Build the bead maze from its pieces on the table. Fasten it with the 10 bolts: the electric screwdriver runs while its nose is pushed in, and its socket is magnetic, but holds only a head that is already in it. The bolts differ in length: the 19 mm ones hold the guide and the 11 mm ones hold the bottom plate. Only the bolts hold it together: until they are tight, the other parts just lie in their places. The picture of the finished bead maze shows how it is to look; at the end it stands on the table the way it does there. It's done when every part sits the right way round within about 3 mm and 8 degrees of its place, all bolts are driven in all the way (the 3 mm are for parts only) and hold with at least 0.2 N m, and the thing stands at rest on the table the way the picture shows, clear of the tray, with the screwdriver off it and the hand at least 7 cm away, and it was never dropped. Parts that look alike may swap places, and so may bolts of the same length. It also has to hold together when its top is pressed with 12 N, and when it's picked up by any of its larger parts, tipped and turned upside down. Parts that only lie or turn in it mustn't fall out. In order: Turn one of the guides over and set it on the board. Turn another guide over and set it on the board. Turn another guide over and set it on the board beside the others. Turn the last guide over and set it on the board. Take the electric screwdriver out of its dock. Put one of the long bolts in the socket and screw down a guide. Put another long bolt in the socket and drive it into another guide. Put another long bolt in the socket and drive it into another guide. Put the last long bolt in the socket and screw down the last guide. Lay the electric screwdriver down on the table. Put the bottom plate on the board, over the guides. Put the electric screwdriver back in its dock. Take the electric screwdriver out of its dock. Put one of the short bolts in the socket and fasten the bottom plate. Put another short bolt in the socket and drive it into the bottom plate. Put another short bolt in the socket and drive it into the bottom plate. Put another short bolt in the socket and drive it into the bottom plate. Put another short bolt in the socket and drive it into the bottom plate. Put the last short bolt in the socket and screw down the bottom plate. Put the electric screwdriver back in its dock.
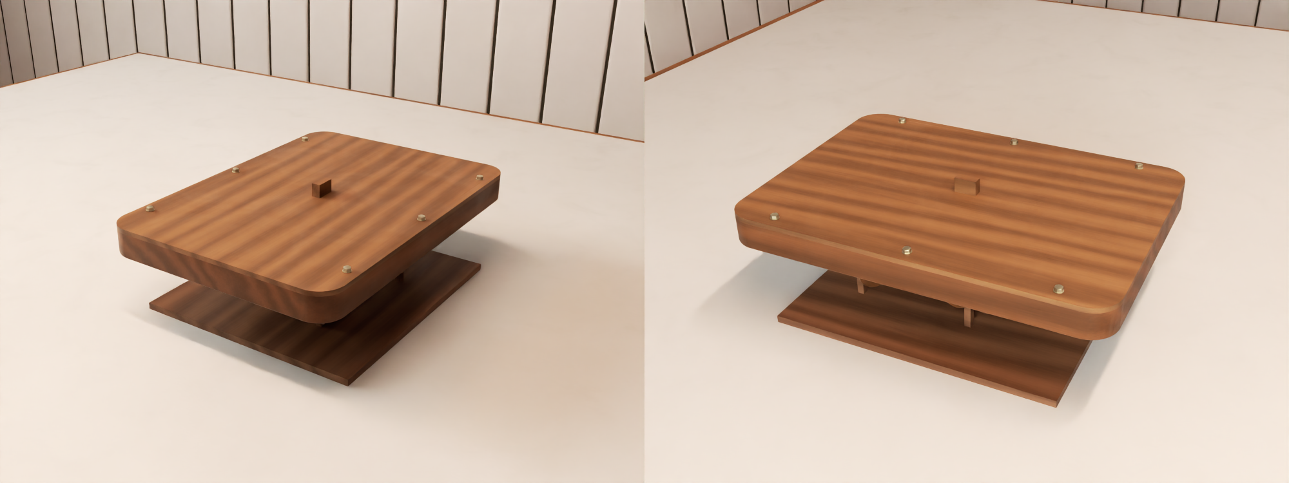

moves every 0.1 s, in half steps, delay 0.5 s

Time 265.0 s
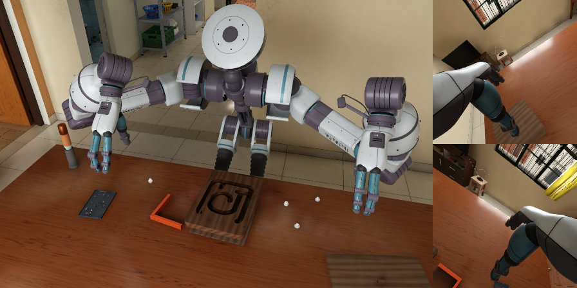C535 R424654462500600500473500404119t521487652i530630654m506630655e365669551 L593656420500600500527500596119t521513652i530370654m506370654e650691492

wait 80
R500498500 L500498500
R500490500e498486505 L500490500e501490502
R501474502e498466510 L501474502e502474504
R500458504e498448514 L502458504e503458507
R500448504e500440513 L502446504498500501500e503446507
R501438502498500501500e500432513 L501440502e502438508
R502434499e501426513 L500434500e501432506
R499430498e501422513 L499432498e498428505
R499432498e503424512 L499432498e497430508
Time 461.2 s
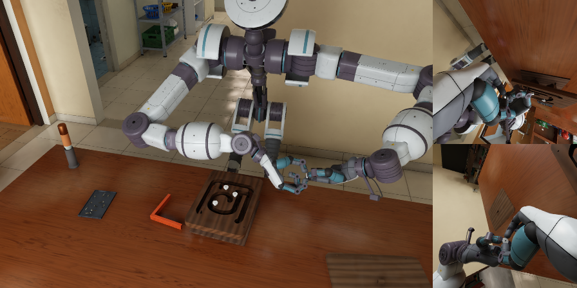C535 R578695482600500493495570429005t524538633i527574635m509554589e422689550 L576694482400500507495429430003t524460634i527428635m509445581e699641544

Ri500497500
hold
hold
hold
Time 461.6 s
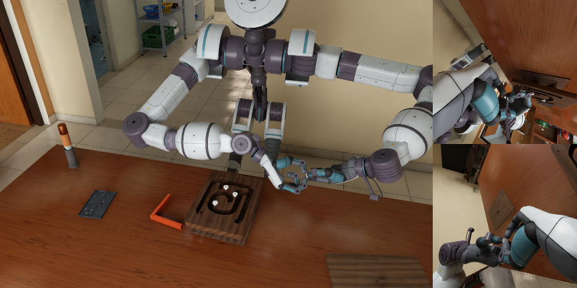C535 R578695481600500493495570429003t524540632i527573634m509554584e422689550 L576694482400500507495429430003t524460634i527428635m509445581e699641544

hold
hold
Ri501496498
Lt501497499i500502499
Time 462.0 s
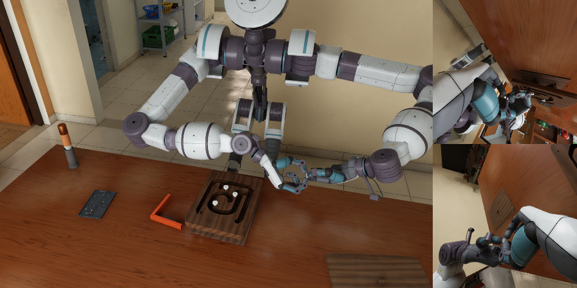C535 R578695481600500493495570429003t524541632i527573635m509555581e421689550 L576694482400500507495429430003t523460633i527428635m509445581e699641544

Lt500499500i500501500
Lt500501500i500499500
Ri500497499
Rt501503499 Lt500502500i500499500
Li500498500
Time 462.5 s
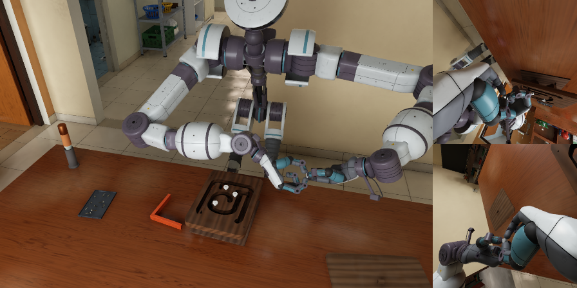C535 R578695481600500493495570429003t524541632i527572635m509555581e421689550 L576694482400500507495429430003t523460633i527428635m509445581e699641544

Lt500504500i499496500
Lt501507500i499492500m500501504
Rt500504499i500497499 Li499492500m500500507
Lt500503500i499494500m500500507
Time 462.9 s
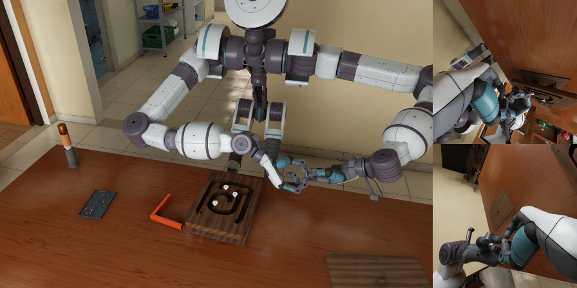C535 R578695482600500493495570429003t524540633i527572635m509555581e422689550 L576694482400500507495429430004t523460634i527427635m509445581e699641544

Lm500500507
Lt500499500m500501505
Rt501504498 Lm500500504
hold
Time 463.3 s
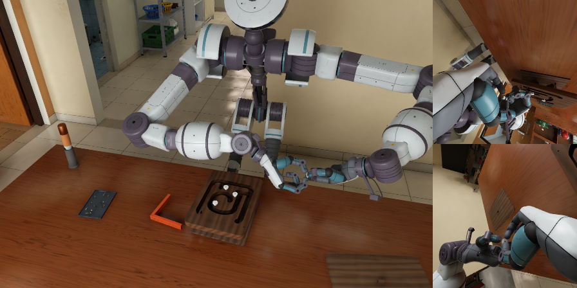C535 R578695482600500493495570429003t524540633i527572635m509555581e422689550 L576694482400500507495429430012t524466633i526421635m509445583e699641544

hold
hold
hold
hold
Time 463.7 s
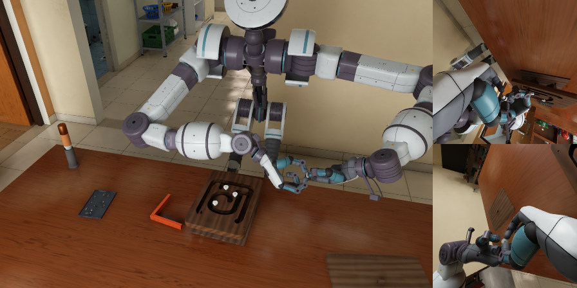C535 R578695482600500493495570429003t524540633i527572635m509555581e422689550 L576694482400500507495429430015t524467633i526417635m509446591e699641544

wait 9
R498500501 L504500500
R494500501 L509500500
R489500501 L518500500
R487500501501500502500 L526500499
R485500501503500505500 L532500498502498499500
R484500499504500509500 L536498496504498498500t500501500i500499500
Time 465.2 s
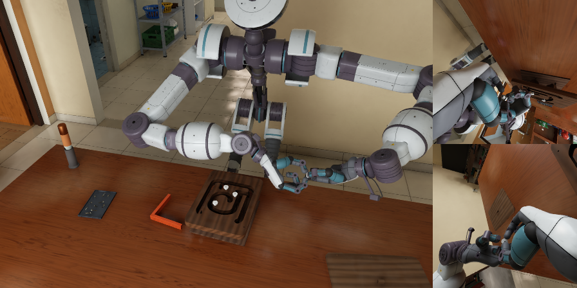C535 R578695482600500493495570429003t524541633i527572635m509555581e422689550 L576694482400500507495429430015t524467633i526417635m509445593e699641544

R484502499503500512500 L536496496508496494500
R486504498504500514500 L531494496512492488500
R488504497505500515500e494460483 L521490497517488483500
R490502498505500515500 L514488498517486481500
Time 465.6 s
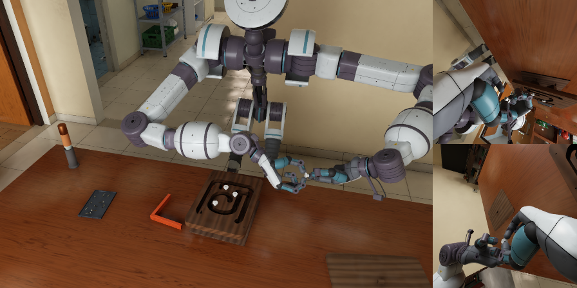C535 R576695482600501493495570429003t524541633i527572635m509555581e420688550 L579694482400500507495429430015t524467633i526417635m509445593e700640546

R492502497503500516500 L510488498521486479500
R494504496503500516500 L508488498525484477500
R494504496506500517500 L506488499525482477500
R494504496506500517500 L505486497522482476500
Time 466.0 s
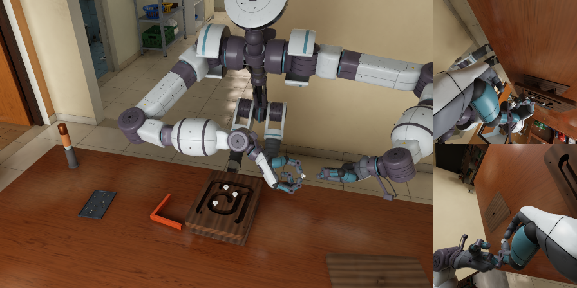C535 R573696482599508493489571431003t524541633i527572635m509555581e418683549 L586694481400504504494433426016t524467633i526416635m509445593e702640549

R494502496504500518500e506458480 L505486497522482476500
R493502499503500516500 L505486497524480476500
R493502499503500516500 L506488499523478478500
R493506499504500518500 L506488499523478478500
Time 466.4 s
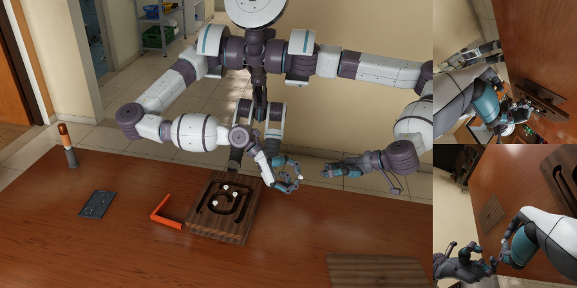C535 R571697481598519493481572433003t524541633i527572635m509555581e418676546 L589692481402519495494445416016t524467633i526416635m509445593e702639551

R494502496503500516500 L506488499523478478500
R494502496503500516500 L506486499523478478500
R495504498505500515500 L506486499521478479500
R493502499503500516500 L506486499521478479500
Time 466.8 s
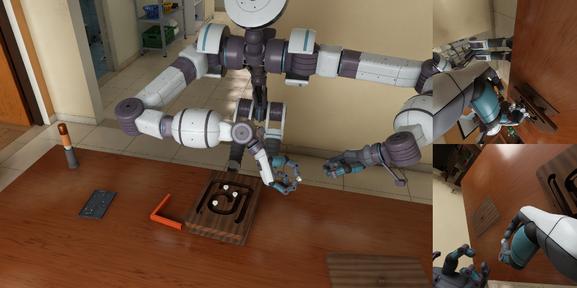C535 R569698480595530493473571435003t524541633i527572635m509555581e419668542 L591690480408537486498461408016t524467633i526416635m509445593e703637552

R493502499503500516500 L506488499521476479500
R492502497503500516500e513464481 L506488499521476479500
R492502497503500516500 L506488499519476480500
R492502497503500516500 L504488500519476480500
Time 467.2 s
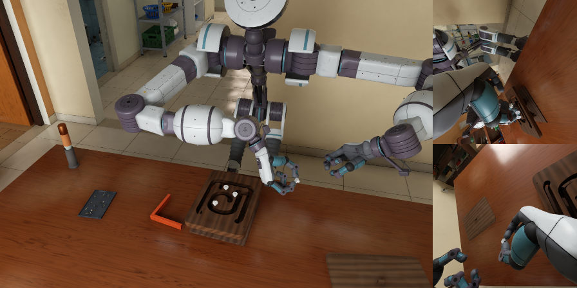C535 R568700480591541494465569437003t524541633i527572635m509555581e421663539 L592688479418553480508476403016t524467633i526416635m509445593e703637552

R493502499503500516500 L504488498519474480500
R492502497503500516500 L504490500520474482500e498488496
R490504498503500516500i500497500 L506490499518474483500
R490502498503502516500 L506488499518472483500
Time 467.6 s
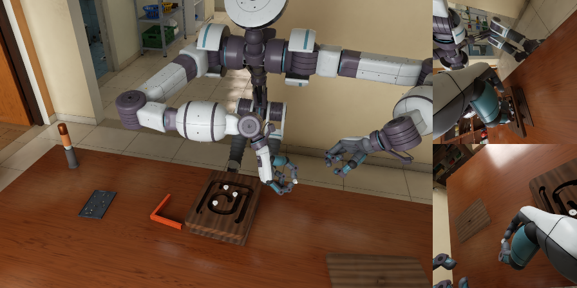C535 R566701480586550495458567439003t524541633i527572635m509555581e423657535 L594686479431568476522488403016t524467633i526416635m509445593e703636552

R491506500503502516500 L504490500518472483500
R492502497501500517500t500504498 L505488497518472483500
R492504497501500517500i501497498 L505490497518472483500
R490504498501500517500 L505490497518470483500
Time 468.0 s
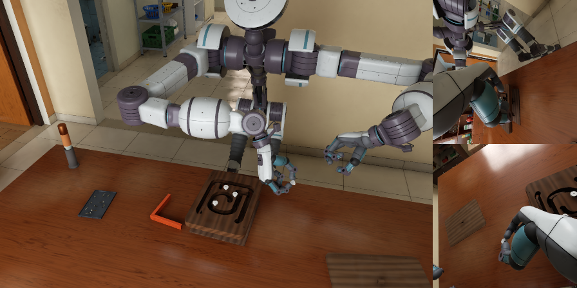C535 R564702479580560496450563440003t524541633i527572635m509555581e426651532 L596684479446580475538497408016t524467633i526416635m509445593e702635551

R490502498502500514500 L504490500517470483500
R491502500502502514500 L504490500517470485500
R490502498501502517500 L506490499516470486500
R492504497501502517500 L505492497516468486500
